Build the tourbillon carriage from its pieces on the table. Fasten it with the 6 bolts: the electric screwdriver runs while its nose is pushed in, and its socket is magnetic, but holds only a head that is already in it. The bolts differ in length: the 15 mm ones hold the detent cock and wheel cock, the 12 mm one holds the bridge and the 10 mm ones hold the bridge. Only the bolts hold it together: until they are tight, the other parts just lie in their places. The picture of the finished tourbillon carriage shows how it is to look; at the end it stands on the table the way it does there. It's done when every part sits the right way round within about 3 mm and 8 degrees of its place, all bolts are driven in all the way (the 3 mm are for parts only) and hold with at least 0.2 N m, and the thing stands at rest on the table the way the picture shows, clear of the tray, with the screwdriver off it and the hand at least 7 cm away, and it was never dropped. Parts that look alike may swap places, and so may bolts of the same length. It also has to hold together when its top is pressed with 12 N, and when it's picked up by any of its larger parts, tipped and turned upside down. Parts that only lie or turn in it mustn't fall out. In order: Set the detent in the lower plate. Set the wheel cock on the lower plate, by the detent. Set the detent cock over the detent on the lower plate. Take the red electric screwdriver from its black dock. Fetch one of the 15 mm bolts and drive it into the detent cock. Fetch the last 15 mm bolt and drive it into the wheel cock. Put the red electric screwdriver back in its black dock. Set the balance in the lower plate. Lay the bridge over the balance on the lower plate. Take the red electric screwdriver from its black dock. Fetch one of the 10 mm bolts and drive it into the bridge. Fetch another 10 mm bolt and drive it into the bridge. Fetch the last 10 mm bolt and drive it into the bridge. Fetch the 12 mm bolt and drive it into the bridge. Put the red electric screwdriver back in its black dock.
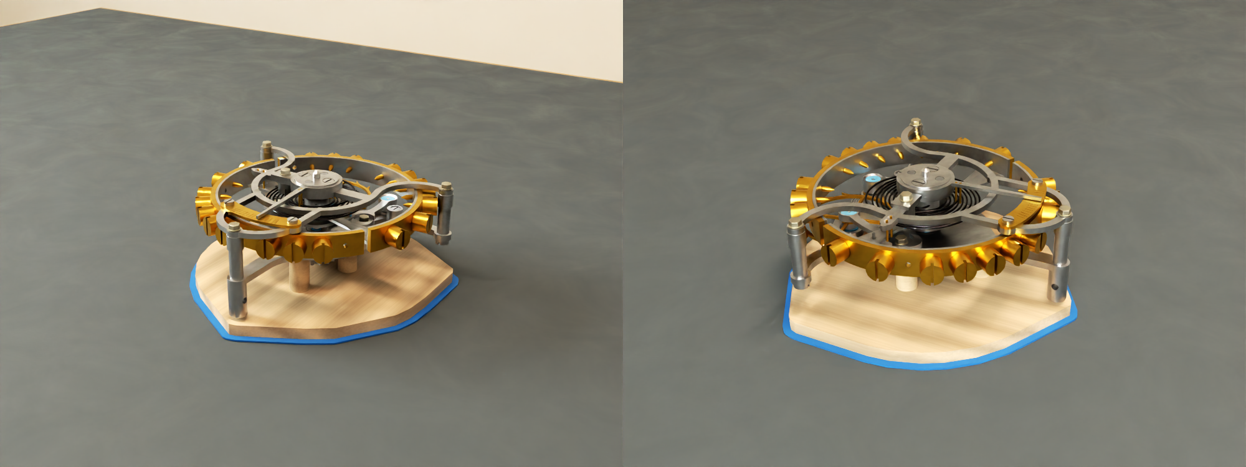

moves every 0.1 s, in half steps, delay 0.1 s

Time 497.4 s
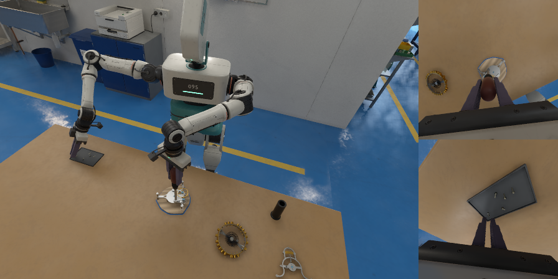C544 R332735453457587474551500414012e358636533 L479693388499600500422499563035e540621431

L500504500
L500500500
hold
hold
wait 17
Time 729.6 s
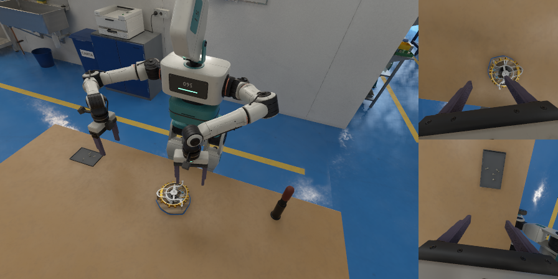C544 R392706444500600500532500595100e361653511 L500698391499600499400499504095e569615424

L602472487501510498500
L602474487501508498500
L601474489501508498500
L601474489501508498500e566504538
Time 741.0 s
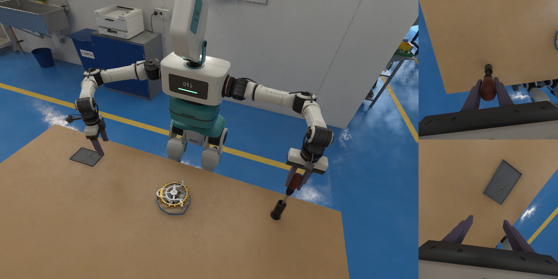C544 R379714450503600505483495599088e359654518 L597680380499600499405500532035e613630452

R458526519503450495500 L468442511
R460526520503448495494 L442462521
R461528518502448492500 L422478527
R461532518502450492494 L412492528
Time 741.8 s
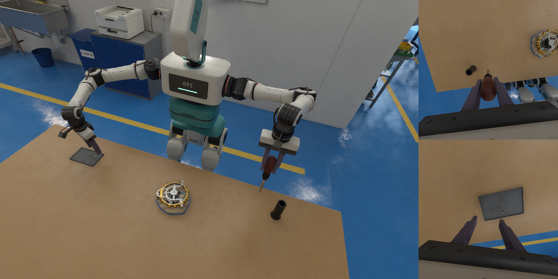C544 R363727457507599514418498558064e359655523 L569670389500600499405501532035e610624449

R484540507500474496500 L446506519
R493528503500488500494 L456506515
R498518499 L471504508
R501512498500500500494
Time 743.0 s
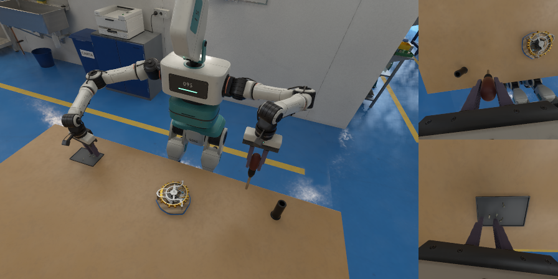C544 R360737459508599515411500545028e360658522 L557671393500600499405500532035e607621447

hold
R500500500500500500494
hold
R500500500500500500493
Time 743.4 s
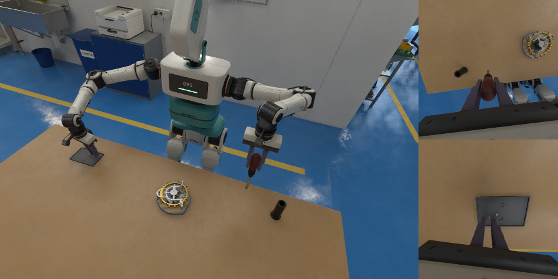C544 R360737458508599515411500545016e360658522 L557671393500600499405500532035e607621447

hold
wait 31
R501504503
R500508504
R500510504
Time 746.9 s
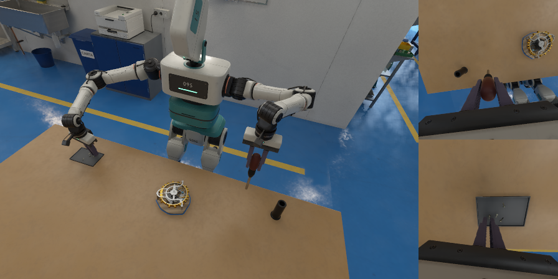C544 R360737459508599515411500545009e360658523 L557671393500600499405500532035e607621447

R500510504
R499510502
R500508500
R500506500
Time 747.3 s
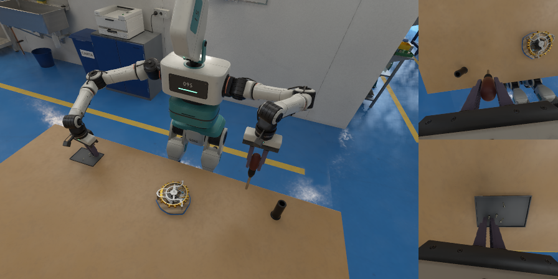C544 R360739459508598516411500545009e360659523 L557671393500600499405500532035e607621447

R500504500
R500504500500500500497
hold
hold
hold
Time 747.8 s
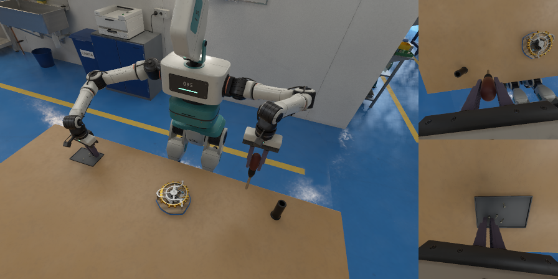C544 R360740459508599515411500545003e360659523 L557671393500600499405500532035e607621447

R499504502500500500497
hold
hold
R499504502500500500504
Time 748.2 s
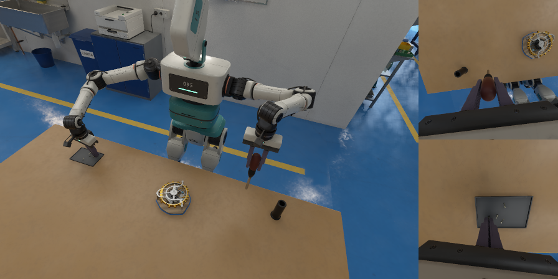C544 R360740459508599515411500545001e360659523 L557671393500600499405500532035e607621447

hold
hold
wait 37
R499488502501498498500 L489498503
R500466500499496497500 L477496507
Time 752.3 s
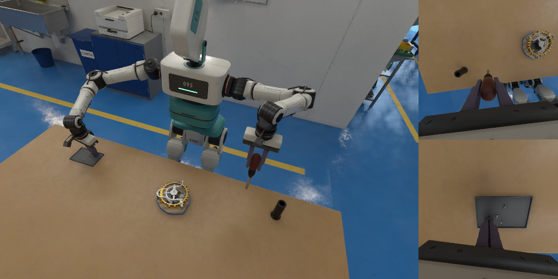C544 R360739459508599515410500544002e360659523 L557671393500600499405500531035e607621447

R514444492496488491500 L462494512
R533432488494478482500 L451492515500498500500
R555440480490468475500 L439492519e473474483
R572456474487462468500 L428492521502496501500
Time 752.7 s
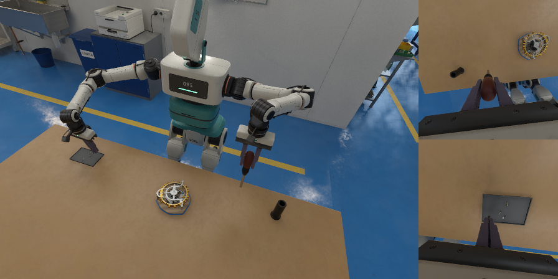C544 R364729458513598513407508536002e359656524 L549671395500600499405500531035e604619444

R582472470483458466500 L423490523
R584482467479460469500e503504488 L423490523500496500500
R585490468477462469500 L423490526500496500500
R585492468474462470500 L422490527499496502500
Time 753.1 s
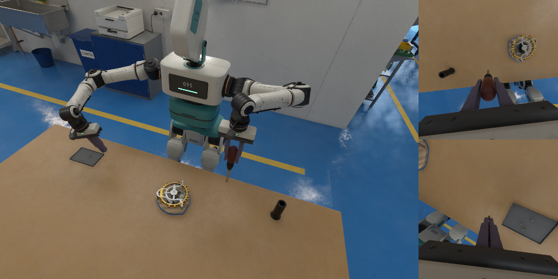C544 R381722451533594508406533504002e359657521 L533669400500600500404500528035e596613439

R585494468472462469500 L422492525499496502500e450470481
R585492468471462471500 L423492523502496501500
R584492470467466473500 L424492521502496501500
R585492468465468474500 L424492524500496500500
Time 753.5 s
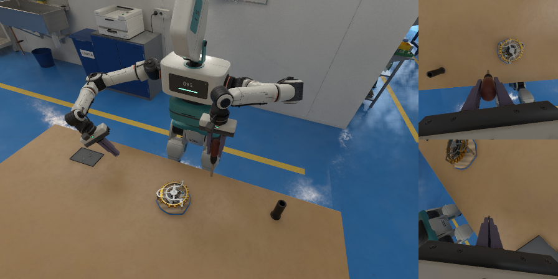C544 R400720444552585502419550468002e361661518 L515667406500600500403500525035e584606435

R584492470465468474500 L425490527500496500500
R584492470464468475500 L423490526499496502500e437476492
R585490468461470476500 L424490524499496502500
R585488468459472475500 L423490526500496500500
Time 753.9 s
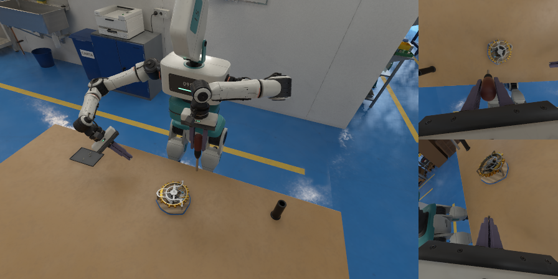C544 R421718436570571495445549433002e364669514 L496666412500600500402500522035e567600431

R584488467456476476500 L423490526500496500500
R583490469455478477500 L424490521499496502500
R583490469454478479500 L426490520499496502500
R583490469453480481500e528538482 L431494521500496500500
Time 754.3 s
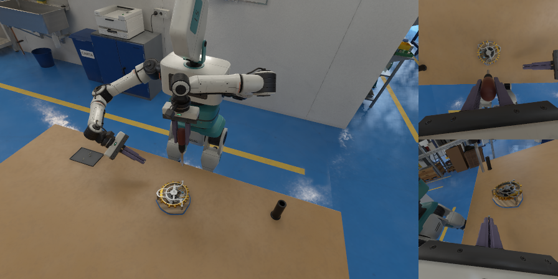C544 R440715429583555489467531410002e370678510 L479664417500600500402500519035e551598431

R574490471459486482500 L436498520
R567492475466490486500 L445498518499498502500
R555494480476494490500 L456502515e460496508
R540494485487496494500 L465506511
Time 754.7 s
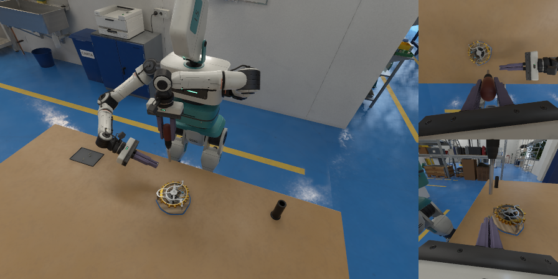C544 R456713423590540484480506402002e376685506 L466664422500600500401500517035e539597432

R524496491492498498500 L477508507
L491510504
L497508501
L500506500
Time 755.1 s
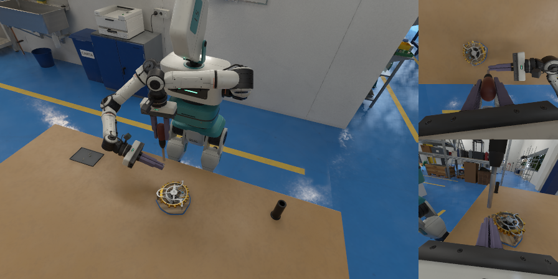C544 R461713422591538483481502402002e377687505 L462666423500600500401500517035e536597432

L500504500
R500500500 L500502500
hold
L499500502
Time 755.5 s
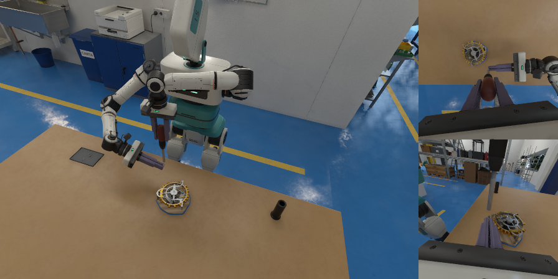C544 R460713422591538483481502402002e377686505 L462667423500600500401500517035e536598432

hold
hold
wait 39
L500500500500498500500
L499504497
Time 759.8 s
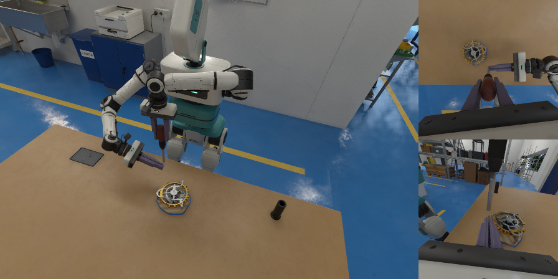C544 R460713422591538483481502402002e377686505 L461667423500600500401500516035e536598432

L499508497500496500500
L498510496500496500500
L498510496500496500500
L499508497500496500500
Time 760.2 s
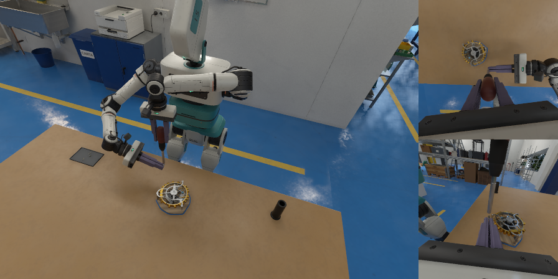C544 R460713422591538483481502402002e377686505 L461670422500600500401500513035e535599431

R500498500 L499508497500496500500
L500506500500496500500
L499504502500496500500
L500502500
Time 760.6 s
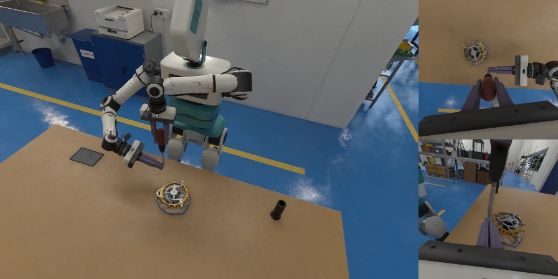C544 R460712422591538483481502402002e377686505 L461671422500600500401500510035e535600431

L503502499
L502502501
L501500503
L496500502499498497500
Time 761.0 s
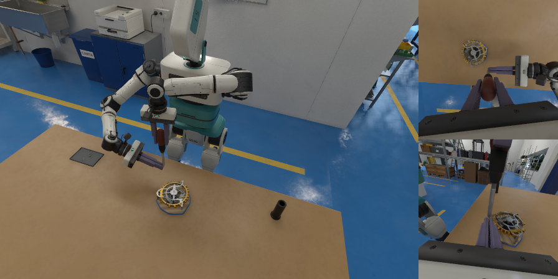C544 R461713422591538483481502402002e377686505 L461672422500600500400500510035e536600431

L497500501501496498500
L499500497500494500500
hold
L503498499500502500500
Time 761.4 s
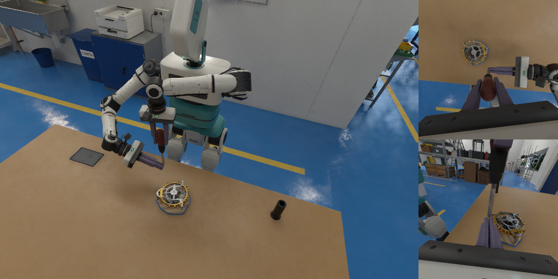C544 R460713422591538483481502402002e377686505 L461672422500600500400500507035e535600431

L503500499500508500500
L502500501500510500500
L502500501500510500500
L499500502500502500500
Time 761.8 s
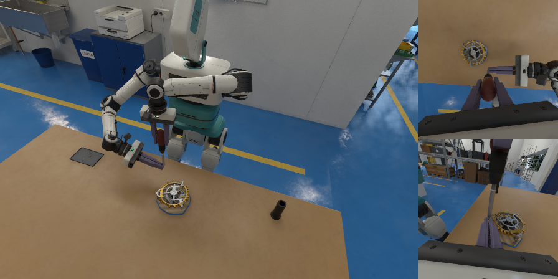C544 R461712422591538483481502402002e377686505 L461672422500600500401500513035e535600430

L499500502500492500500
hold
hold
hold
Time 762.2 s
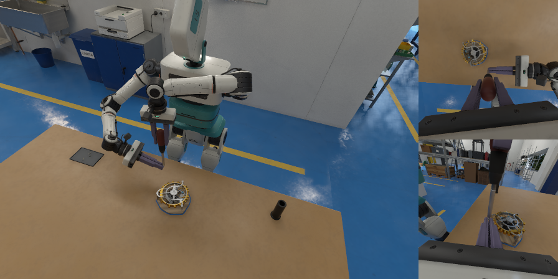C544 R460713422591538483481502402002e377686505 L461672422500600500401500510035e535600430

hold
hold
hold
hold
hold
hold
L500500500
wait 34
R500500500500500500515
R500500500500500500510
hold
hold
hold
hold
R489498503502500501500
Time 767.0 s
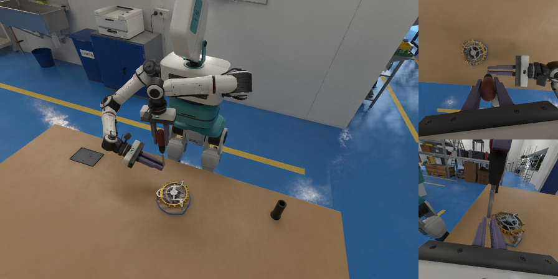C544 R460712422591538483481502402012e377686505 L461673422500600500401500510035e535600430

R471492506504502500500
R451490507514508499500
R438496513529518502500
R435500514541526502500 L509498496
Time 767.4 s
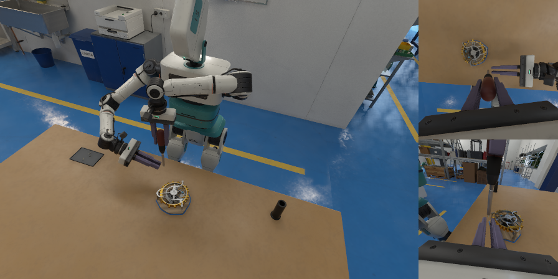C544 R453711423590540482477510403012e373683509 L461673422500600500401500510035e535600430

R441504513545528499500 L527496491
R449506511547530501500 L547498482
R452506510547530501500 L566504473
R450506512545532499500 L573510470e565502493
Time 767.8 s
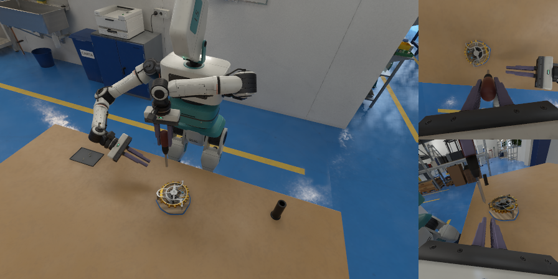C544 R440712426585547478456541420012e367676515 L468673419500600500401500510035e545600429

R450508512543534498500 L571518469
R450506512542534497503 L557528476
R450506512542534497500 L537538485
R450506512542536497500 L519536493
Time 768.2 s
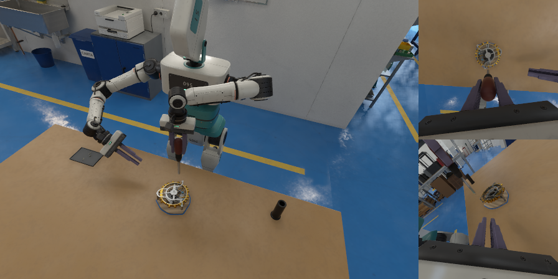C544 R429713428580554473440564451012e363670521 L482678413500600500400500510035e556603427

R450508512542538497500 L508526498
R450508512540538496495 L503514499
R449508511538538495500 L500510500
R449508511538540495500 L499506502
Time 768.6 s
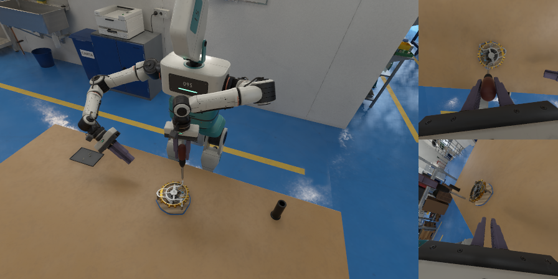C544 R418715431573561469434575492015e361664526 L484684412500600500400500510035e557605426

R450508512536540494505 L499502502
R452506513536542494500 L500500500
R450506512535542493500 L500500500
R449506511533542492500
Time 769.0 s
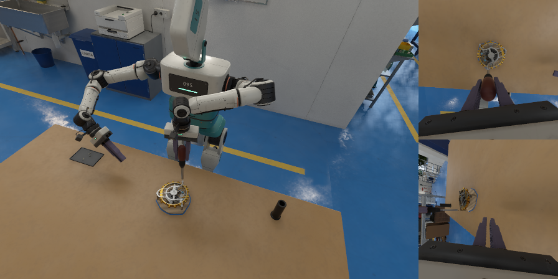C544 R406716433565568465442574534010e359660532 L484685412500600500401500510035e557605426

R449508511533544492500
R450508512532546494500
R450506512530546493500
R449506514529546492500
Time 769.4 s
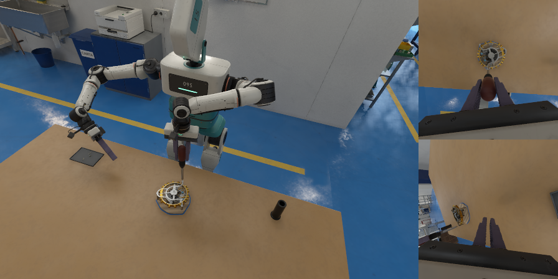C544 R395718436557573462464564568010e358656536 L484685412500600500400500510035e557605426

R449508514529546492500
R450508512527546491500
R449506511525548490500
R448506512525548490500
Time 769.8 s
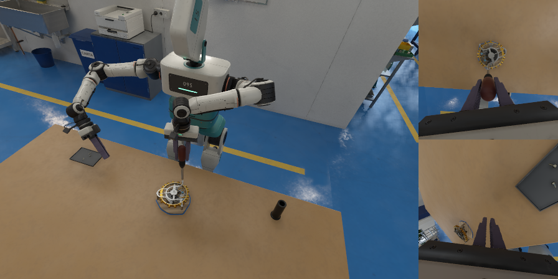C544 R384720438548578459496549587010e358653540 L484685412500600500400500510035e557605426

R448506515522550490500
R449506514521550489500
R450508512521550489500
R449508511519550488500
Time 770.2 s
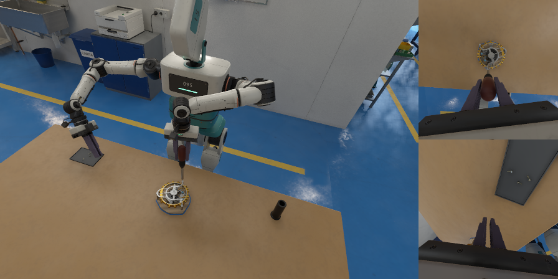C544 R374721441539581456529534589010e358650543 L484685412500600500400500510035e557605426

R448508512517550487500
R449508514517552487500
R450510512516552489500
R448512512515552488500
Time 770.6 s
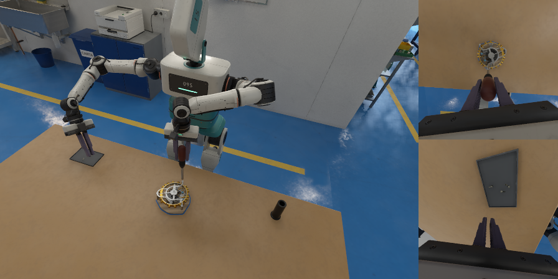C544 R361723444528584454569516571010e359648546 L484685412500600500400500510035e557605426

R446516516513552487500
R448524512510548487500
R456538510508540491500
R470542507506528494500
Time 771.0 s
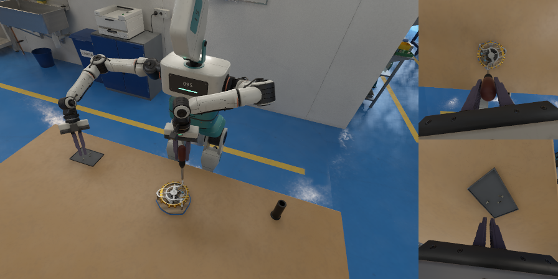C544 R349728447519586453591503541010e359648547 L484685412500600500400500510035e557605426

R485532505502514497500
R497518501
R500512500
R500510500
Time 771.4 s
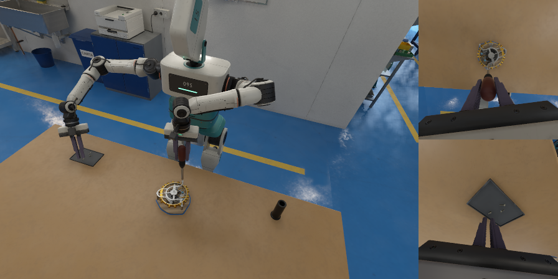C544 R347734448517586453595500532010e359650546 L484685412500600500400500510035e557605426

R500508500
hold
R502502501
hold
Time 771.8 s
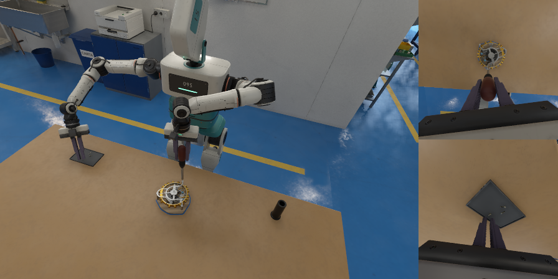C544 R346735448517587453595500533010e359650546 L484685412500600500400500510035e557605426

hold
hold
hold
hold
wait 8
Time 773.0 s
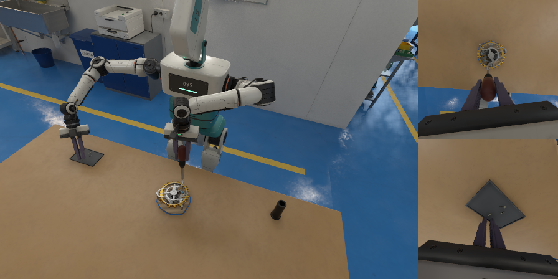C544 R347736448516587453595500533010e359650546 L484685412500600500400500510035e557605426

hold
hold
hold
hold
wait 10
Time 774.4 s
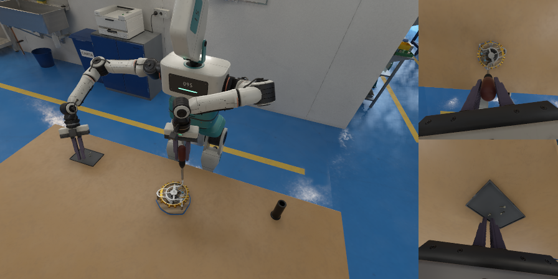C544 R347736448517587453595500533010e359650546 L484685412500600500400500510035e557605426

hold
hold
hold
hold
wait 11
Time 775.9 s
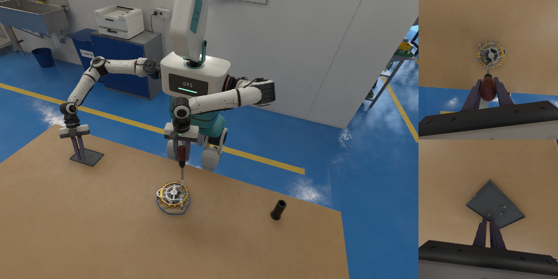C544 R347736448517587453595500533010e359650546 L484685412500600500400500510035e557605426

hold
hold
hold
hold
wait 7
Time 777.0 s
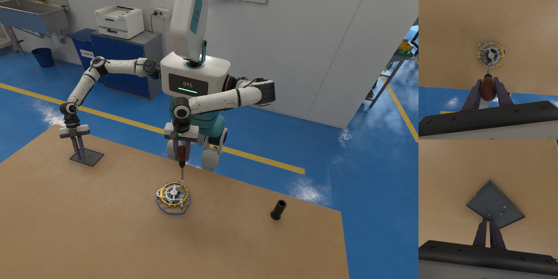C544 R347736448517587453595500533010e359650546 L484685412500600500400500510035e557605426

hold
L500502500
L502506501
L502508501
L503504499
